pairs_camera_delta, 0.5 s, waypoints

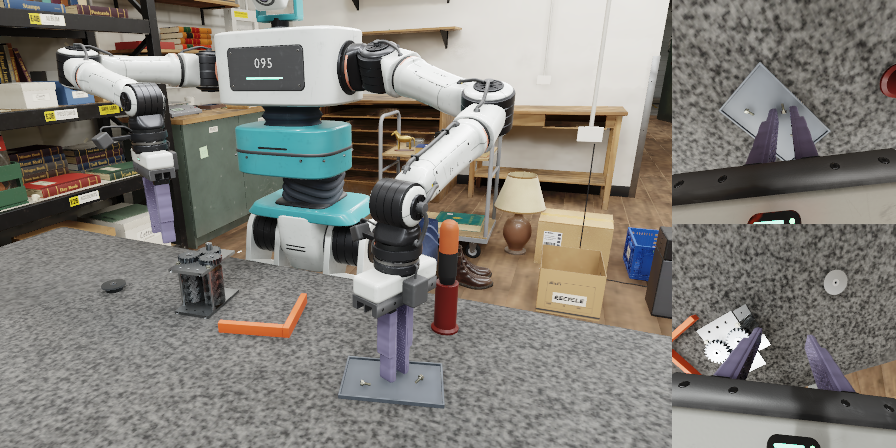R -352 15 960, 3 95 32, -57 -24 78, 68. L 88 217 714, 2 95 32, 74 -23 63, 19. Base. Camera 451, -3 -95 -32

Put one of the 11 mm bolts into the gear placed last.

R: position x=-74 y=+23 z=+71 rotation rx=-0.6 ry=-22.7 rz=-7.5 grip=-1 | L: position x=+1 y=+1 z=+0 grip=-19 | base forward=+0 left=+0 turn_left=+0.0
